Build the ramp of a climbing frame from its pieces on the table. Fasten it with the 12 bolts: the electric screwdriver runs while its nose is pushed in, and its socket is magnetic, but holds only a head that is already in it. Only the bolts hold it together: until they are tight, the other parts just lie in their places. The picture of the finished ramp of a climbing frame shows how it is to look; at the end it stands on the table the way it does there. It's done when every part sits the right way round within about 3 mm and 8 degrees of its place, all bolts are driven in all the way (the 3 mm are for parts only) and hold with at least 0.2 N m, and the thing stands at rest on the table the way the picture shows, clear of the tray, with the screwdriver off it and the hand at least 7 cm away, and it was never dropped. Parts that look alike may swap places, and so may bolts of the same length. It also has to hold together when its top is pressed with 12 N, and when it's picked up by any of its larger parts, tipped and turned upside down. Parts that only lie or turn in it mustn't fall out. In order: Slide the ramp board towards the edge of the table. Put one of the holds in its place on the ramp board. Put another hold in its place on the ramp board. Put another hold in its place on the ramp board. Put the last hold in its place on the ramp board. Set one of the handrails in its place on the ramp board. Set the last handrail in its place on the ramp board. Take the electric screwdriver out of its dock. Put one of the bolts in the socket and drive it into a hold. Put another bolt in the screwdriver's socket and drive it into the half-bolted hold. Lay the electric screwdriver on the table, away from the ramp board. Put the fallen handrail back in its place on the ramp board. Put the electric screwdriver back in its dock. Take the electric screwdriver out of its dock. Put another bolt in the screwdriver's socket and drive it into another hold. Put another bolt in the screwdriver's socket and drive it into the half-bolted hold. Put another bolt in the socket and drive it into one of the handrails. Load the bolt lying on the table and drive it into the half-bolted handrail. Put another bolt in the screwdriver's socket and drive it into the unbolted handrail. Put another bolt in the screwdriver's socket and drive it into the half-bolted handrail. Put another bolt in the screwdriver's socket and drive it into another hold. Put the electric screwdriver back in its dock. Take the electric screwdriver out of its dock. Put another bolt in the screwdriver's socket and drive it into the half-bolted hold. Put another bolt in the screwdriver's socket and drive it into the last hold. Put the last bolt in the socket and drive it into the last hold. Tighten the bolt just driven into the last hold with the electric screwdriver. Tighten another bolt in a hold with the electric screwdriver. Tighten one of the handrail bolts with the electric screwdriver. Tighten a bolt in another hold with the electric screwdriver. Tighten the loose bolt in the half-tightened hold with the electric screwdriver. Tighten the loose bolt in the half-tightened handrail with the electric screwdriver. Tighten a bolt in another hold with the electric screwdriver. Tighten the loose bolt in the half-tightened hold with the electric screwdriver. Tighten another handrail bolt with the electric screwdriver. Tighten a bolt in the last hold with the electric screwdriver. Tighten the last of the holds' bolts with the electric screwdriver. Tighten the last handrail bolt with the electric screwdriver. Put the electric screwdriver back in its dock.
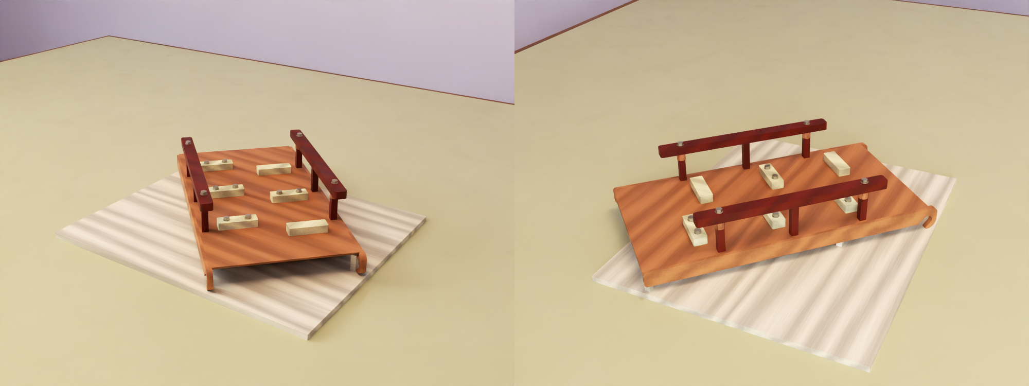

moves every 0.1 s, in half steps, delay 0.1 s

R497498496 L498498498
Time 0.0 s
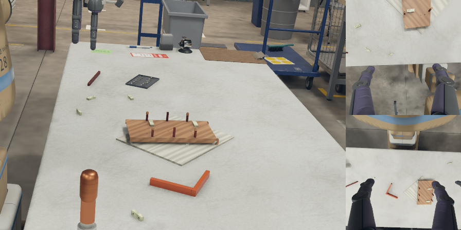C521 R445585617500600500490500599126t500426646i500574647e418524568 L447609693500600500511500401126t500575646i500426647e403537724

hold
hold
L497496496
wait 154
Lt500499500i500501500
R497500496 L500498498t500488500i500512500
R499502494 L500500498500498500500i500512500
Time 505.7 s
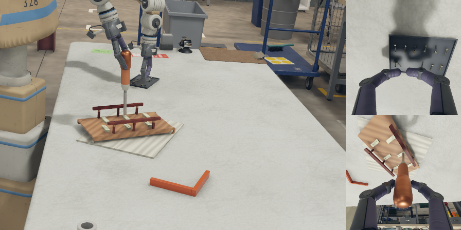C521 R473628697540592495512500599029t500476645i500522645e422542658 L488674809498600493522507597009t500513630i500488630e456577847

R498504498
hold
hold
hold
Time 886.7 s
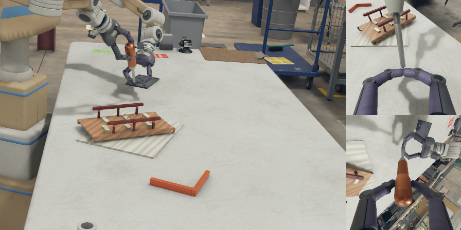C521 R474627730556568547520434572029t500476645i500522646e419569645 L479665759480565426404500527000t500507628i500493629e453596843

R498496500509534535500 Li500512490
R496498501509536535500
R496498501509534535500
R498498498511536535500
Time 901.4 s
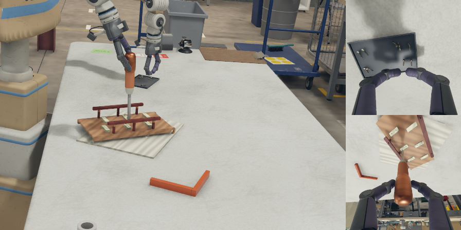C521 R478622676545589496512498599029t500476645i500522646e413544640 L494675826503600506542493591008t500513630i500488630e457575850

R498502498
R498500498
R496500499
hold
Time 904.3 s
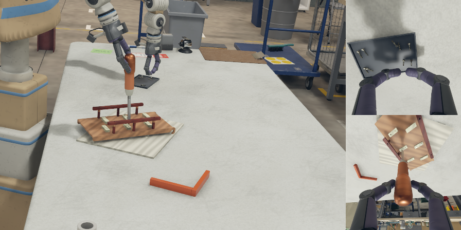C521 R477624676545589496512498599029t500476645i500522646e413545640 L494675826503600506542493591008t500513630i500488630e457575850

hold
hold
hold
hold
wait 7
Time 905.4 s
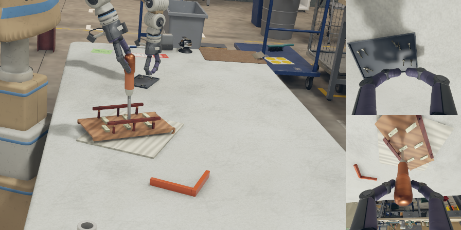C521 R477624676545589496512498599029t500476645i500522646e413545640 L494675826503600506542493591008t500513630i500488630e457575850

hold
hold
hold
hold
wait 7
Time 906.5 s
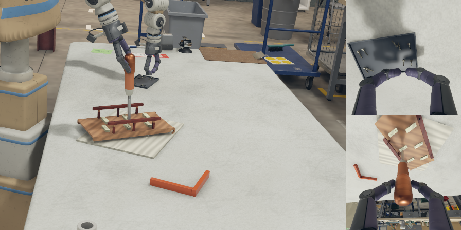C521 R477624676545589496512498599029t500476645i500522646e413545640 L494675826503600506542493591008t500513630i500488630e457575850

hold
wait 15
R496494499
R496492499
R498490498500500500500
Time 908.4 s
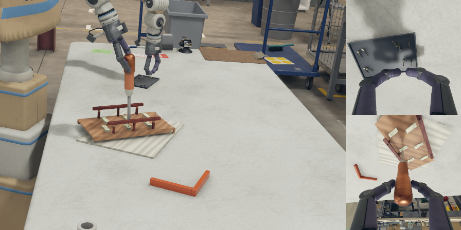C521 R477623676545589496512498599029t500476645i500522646e413544640 L494675826503600506542493591008t500513630i500488630e457575850

R498488498
R499488496
R500490492
hold
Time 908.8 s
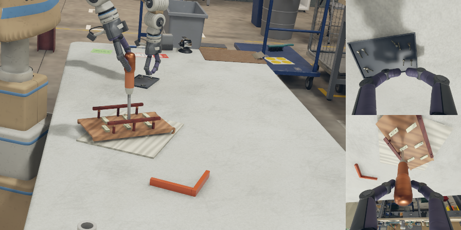C521 R477622676545589496512498599029t500476645i500522646e413544640 L494675826503600506542493591008t500513630i500488630e457575850

hold
hold
hold
hold
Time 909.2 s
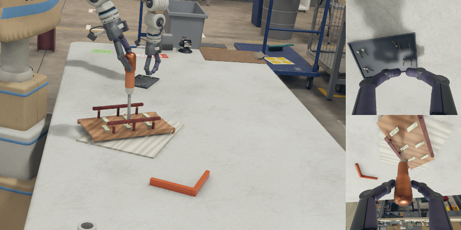C521 R478622675545589496512498599029t500476645i500522646e413544640 L494675826503600506542493591008t500513630i500488630e457575850

hold
hold
hold
hold
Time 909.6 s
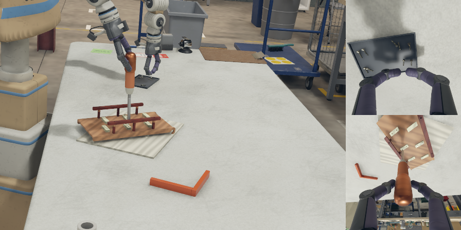C521 R478622675545589496512498599029t500476645i500522646e413544640 L494675826503600506542493591008t500513630i500488630e457575850

hold
hold
hold
hold
hold
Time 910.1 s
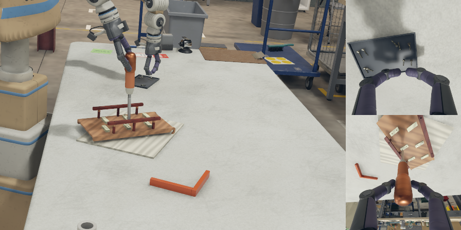C521 R478622675545589496512498599029t500476645i500522646e413544640 L494675826503600506542493591008t500513630i500488630e457575850

hold
hold
hold
hold
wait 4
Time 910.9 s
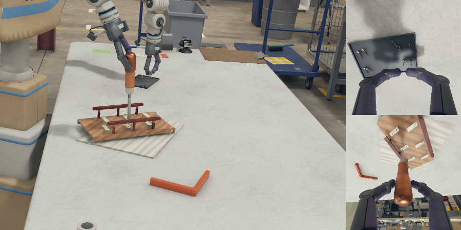C521 R478622675545589496512498599029t500476645i500522646e413544640 L494675826503600506542493591008t500513630i500488630e457575850

hold
hold
hold
hold
Rt500524490
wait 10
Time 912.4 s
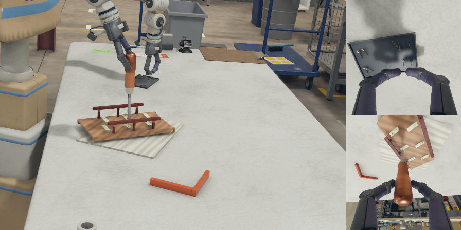C521 R478622675545589496512498599029t500476645i500522646e413544640 L494675826503600506542493591008t500513630i500488630e457575850

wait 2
R496496499
R496498499
hold
R495498497
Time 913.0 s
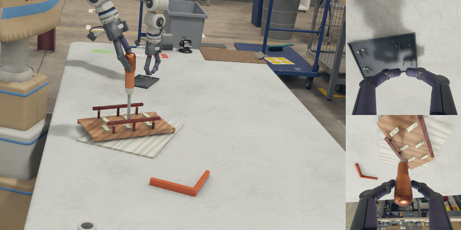C521 R478622675545589496512498599029t500476645i500522646e413544640 L494675826503600506542493591008t500513630i500488630e457575850

R495498497
R496498499
R498498500
R498498500
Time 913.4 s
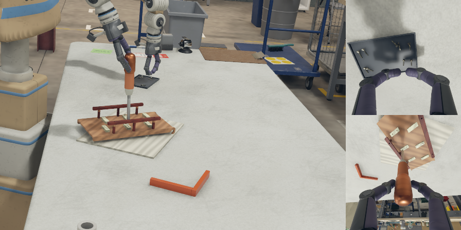C521 R477623675545589496512498599029t500476645i500522646e413544639 L494675826503600506542493591008t500513630i500488630e457575850

hold
R496498499
R496500499
R498500498
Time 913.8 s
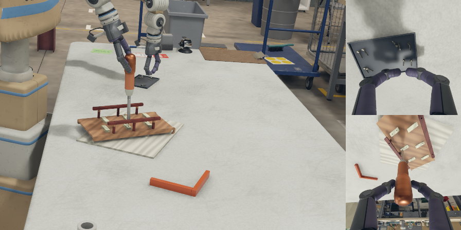C521 R478623675545589496512498599029t500476645i500522646e413544639 L494675826503600506542493591008t500513630i500488630e457575850

R498498498
R498498498
hold
hold
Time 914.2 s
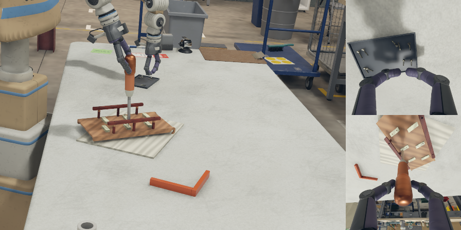C521 R478624675545589496512498599029t500476645i500522646e413545639 L494675826503600506542493591008t500513630i500488630e457575850

R496496501
hold
hold
hold
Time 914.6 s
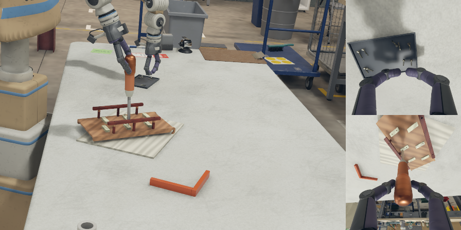C521 R478624675545589496512498599029t500476645i500522646e413545639 L494675826503600506542493591008t500513630i500488630e457575850

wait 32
R496496499
R496500499
R495504497
R496504499
R496504499
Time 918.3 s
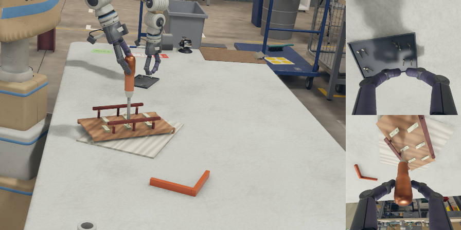C521 R478625675545589496512498599029t500476645i500522646e413545639 L494675826503600506542493591008t500513630i500488630e457575850

R496504501
R498506498
R498506498
R495506497t500523491
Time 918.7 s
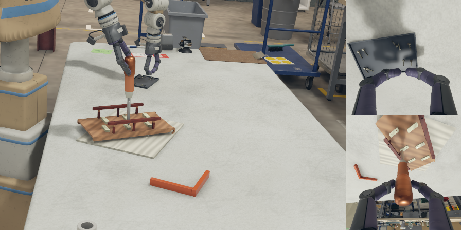C521 R478625675545589496512498599029t500477645i500522646e413546639 L494675826503600506542493591008t500513630i500488630e457575850

hold
hold
hold
R496500499
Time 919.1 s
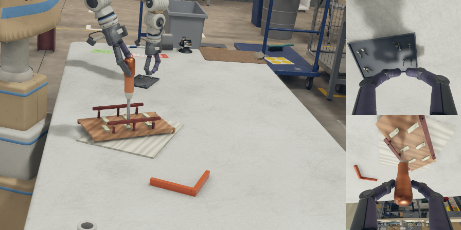C521 R477626675545589496512498599029t500477645i500522646e413546639 L494675826503600506542493591008t500513630i500488630e457575850

hold
hold
R496496499
R496494499
hold
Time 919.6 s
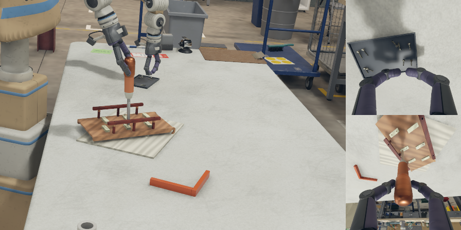C521 R477626675545589496512498599029t500476645i500522646e413546639 L494675826503600506542493591008t500513630i500488630e457575850

R498498498
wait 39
R498494498
R498492498
R500492498
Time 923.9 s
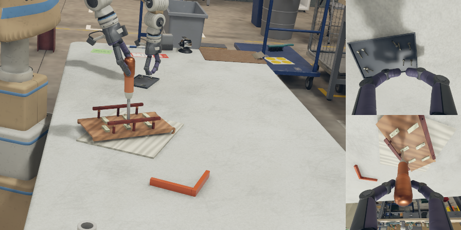C521 R477625675545589496512498599029t500476645i500522646e413546639 L494675826503600506542493591008t500513630i500488630e457575850

R500494500
hold
R498498500
hold
